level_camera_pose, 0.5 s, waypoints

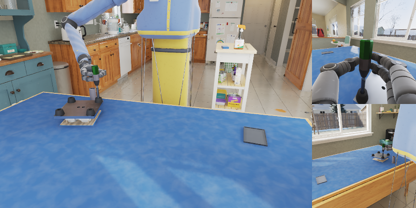R -330 313 1177, 48 2 -88, -88 0 -48, 25, tips 0 -22 174, 15 26 179, -15 26 178. Base. Camera 522, 0 38 93, 100 0 0
R418578544548502412412500452025t500500500i500500500m500500500 B500500500

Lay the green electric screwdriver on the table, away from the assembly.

R418567544548502412412500452010t500527487i500474490m500475490
